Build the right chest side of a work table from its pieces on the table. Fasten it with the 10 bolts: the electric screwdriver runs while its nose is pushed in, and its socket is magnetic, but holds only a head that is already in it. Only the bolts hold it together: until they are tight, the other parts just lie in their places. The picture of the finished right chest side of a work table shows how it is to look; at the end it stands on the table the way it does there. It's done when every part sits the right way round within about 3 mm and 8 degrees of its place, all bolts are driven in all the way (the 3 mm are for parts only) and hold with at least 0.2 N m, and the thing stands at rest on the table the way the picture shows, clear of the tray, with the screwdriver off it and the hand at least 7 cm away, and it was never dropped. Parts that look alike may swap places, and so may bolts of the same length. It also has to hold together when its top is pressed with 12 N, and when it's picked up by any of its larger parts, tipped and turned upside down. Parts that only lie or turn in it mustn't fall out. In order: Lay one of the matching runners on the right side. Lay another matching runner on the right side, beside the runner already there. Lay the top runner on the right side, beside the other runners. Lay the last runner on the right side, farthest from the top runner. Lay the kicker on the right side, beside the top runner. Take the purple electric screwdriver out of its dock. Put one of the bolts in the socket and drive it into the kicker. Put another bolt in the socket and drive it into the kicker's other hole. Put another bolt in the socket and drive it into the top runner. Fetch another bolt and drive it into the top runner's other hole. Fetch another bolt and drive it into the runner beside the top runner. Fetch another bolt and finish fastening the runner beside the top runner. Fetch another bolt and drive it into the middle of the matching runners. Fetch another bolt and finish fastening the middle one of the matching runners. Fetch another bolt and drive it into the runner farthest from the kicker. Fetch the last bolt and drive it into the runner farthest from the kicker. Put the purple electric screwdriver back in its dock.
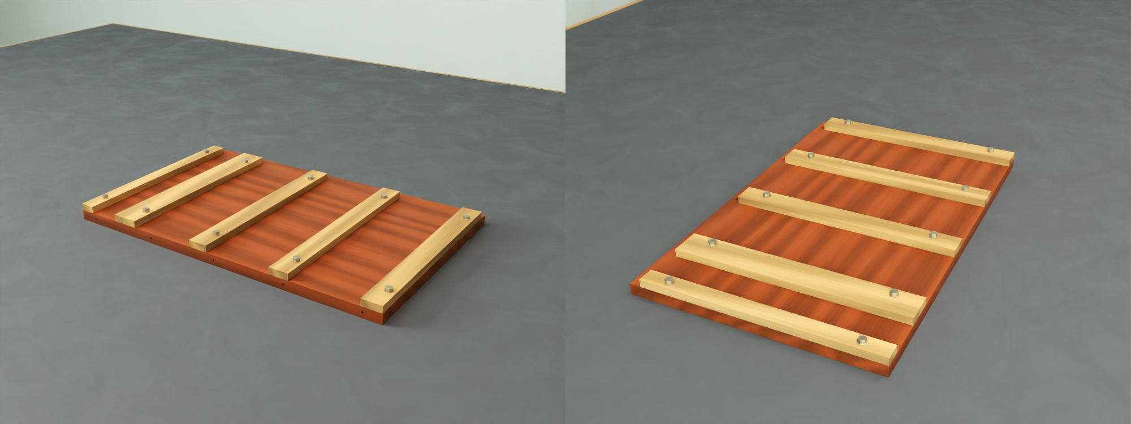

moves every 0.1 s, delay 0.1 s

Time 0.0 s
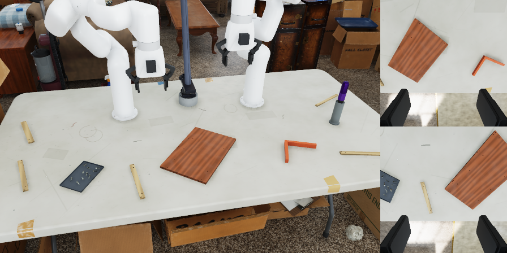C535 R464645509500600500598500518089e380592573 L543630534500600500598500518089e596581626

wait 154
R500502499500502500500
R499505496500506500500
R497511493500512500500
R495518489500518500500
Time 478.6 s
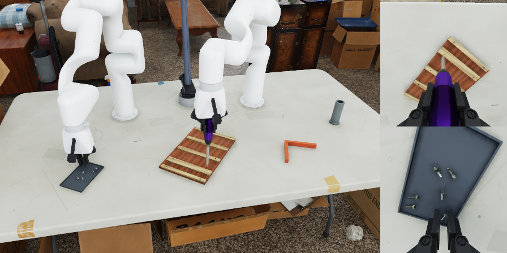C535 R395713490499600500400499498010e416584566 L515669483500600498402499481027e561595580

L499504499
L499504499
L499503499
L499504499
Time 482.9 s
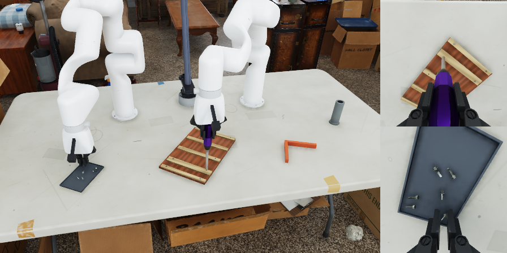C535 R395713490499600500400499498010e416584566 L514675482500600498402499481027e560596578

L500506500
L500507500
hold
L500506500
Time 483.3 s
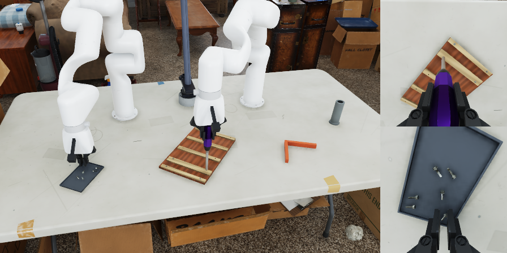C535 R395713490499600500400499498010e416584566 L514676482500600498402500481027e560596578

hold
hold
hold
L500506501
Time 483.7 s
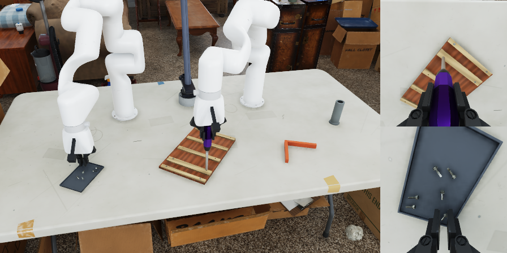C535 R395713490499600500400499498010e416584566 L514676482500600498402500481027e560596578

hold
hold
hold
L500507500
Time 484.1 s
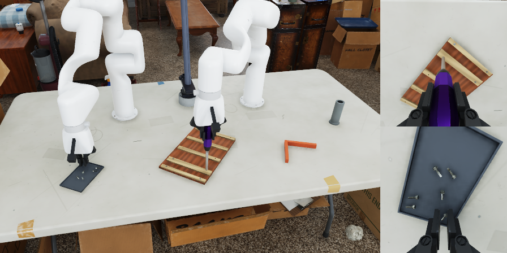C535 R395713490499600500400499498010e416584566 L514676482500600498402500481027e560596578

hold
hold
hold
hold
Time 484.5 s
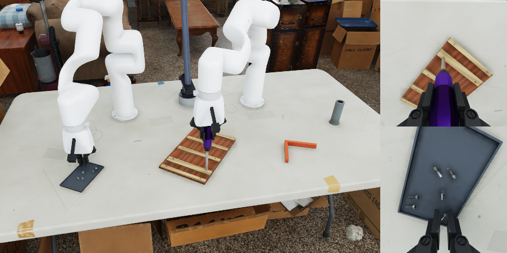C535 R395713490499600500400499498010e416584566 L514676482500600499402500481027e560597578

hold
hold
L500507501
hold
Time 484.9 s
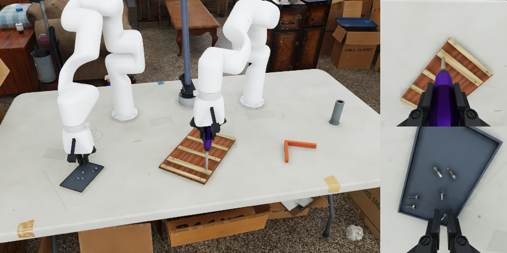C535 R395713490499600500400499498010e416584566 L514676482500600499402500481027e560597578

hold
hold
hold
hold
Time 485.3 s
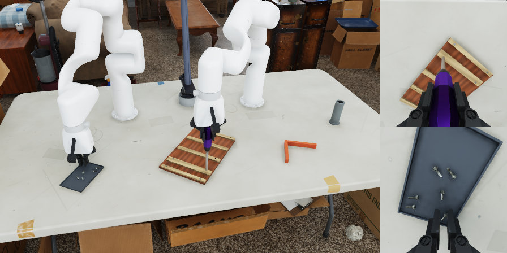C535 R395713490499600500400499498010e416584566 L514676482500600498402500481027e560596578

hold
hold
L500507500
hold
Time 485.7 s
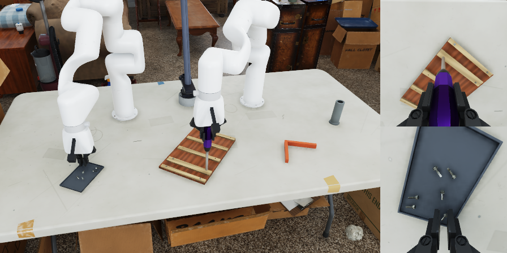C535 R395713490499600500400499498010e416584566 L514676482500600498402500481027e560596578

hold
hold
hold
hold
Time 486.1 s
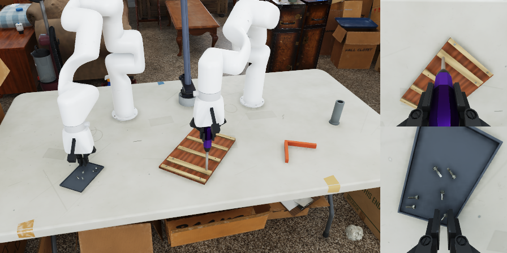C535 R395713490499600500400499498010e416584566 L514677482500600499402500481027e560597578

hold
hold
L501507501
hold
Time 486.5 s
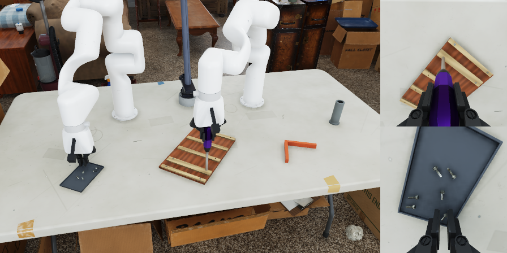C535 R395713490499600500400499498010e416584566 L514677482500600499402500481027e560597578

hold
L500506500
hold
hold
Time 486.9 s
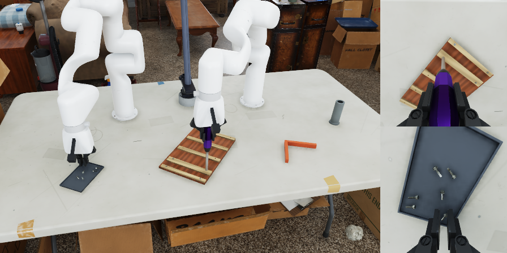C535 R395713490499600500400499498010e416584566 L514677482500600498402500481027e560596578

hold
hold
L500507501
hold
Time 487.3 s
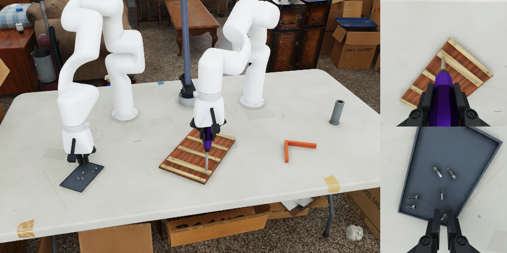C535 R395713490499600500400499498010e416584566 L514677482500600498402500481027e560597578

hold
L500506500
hold
hold
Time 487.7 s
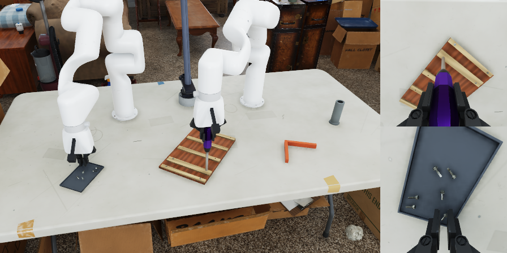C535 R395713490499600500400499498010e416584566 L514677482500600498402500480027e560596578

hold
hold
hold
hold
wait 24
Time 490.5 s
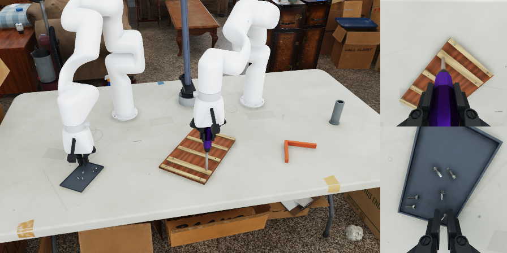C535 R395713490499600500400499498010e416584566 L514677482500600498402500481027e560597578

hold
hold
hold
hold
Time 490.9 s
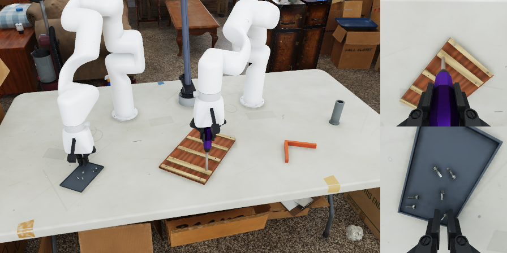C535 R395713490499600500400499498010e416584566 L514677482500600498402500481027e560597578

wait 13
R500501499
R501502497
R501503494
R501504493
R501504493500501500500
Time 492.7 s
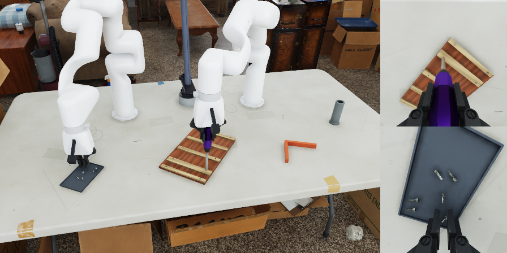C535 R395713489499600500400499498010e416584565 L514677482500600498402500481027e560597578

R501503494
R501504496
R500504498
R500504500
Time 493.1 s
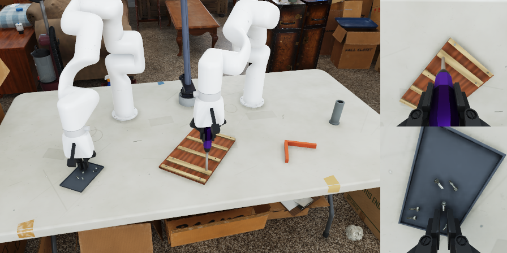C535 R395715486500600500400500499010e416585562 L514677482500600498402500481027e560597578

R500504500
R500504500
R499503500
R500502500
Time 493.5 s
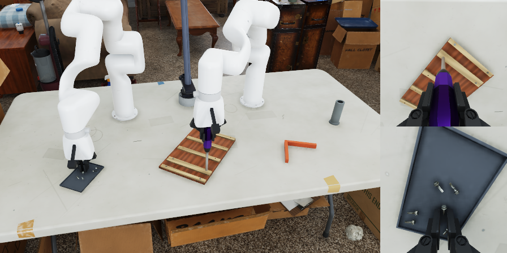C535 R395717486499600500400499499010e417586560 L514677482500600498402500481027e560597578

R500503500
R500503500500500499490
hold
hold
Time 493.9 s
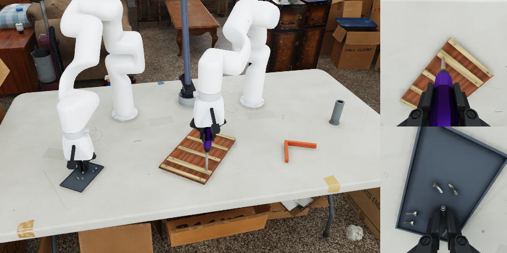C535 R395717486500600500400500499010e416586560 L514677482500600498402500481027e560597578

hold
R502503501500500500500
hold
hold
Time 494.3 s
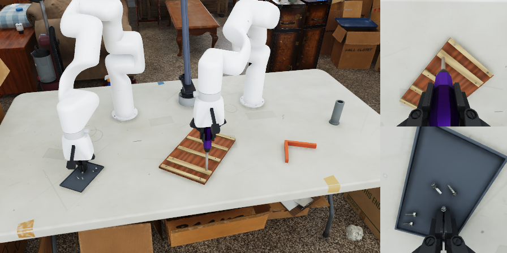C535 R395717486500600500400500500002e416586560 L514677482500600498402500481027e560597578

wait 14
R501499502 L500504501
R502492502500499500500 L500500501
R507484502500495498500 L503499501499500502500
R517476503501490494500 L507500502499500505500
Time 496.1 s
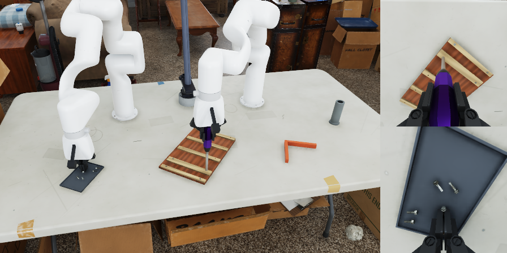C535 R396715487500600499400500498002e416585563 L514676482500600498402499481027e561596579

R531478508501483489500 L513501502498500508500
R542482511500477486500 L516502504498500510500
R550488514500473483500 L519503504498500512500
R553492513498472482500 L520504504498501513500
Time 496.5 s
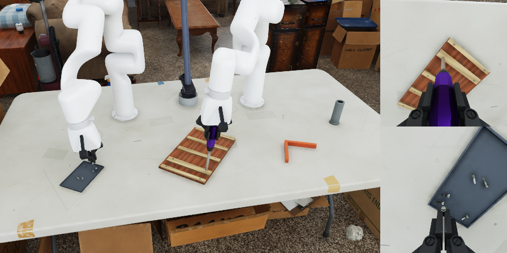C535 R407707489514599501404513475002e416582570 L519677483487599495403487481027e566592582

R554495513496472482500 L520505505497500513500
R556497513494473481500 L520506505497500513500
R555497514492474481500 L516500503499499509500
R554497515491475481500 L508490501501498503500
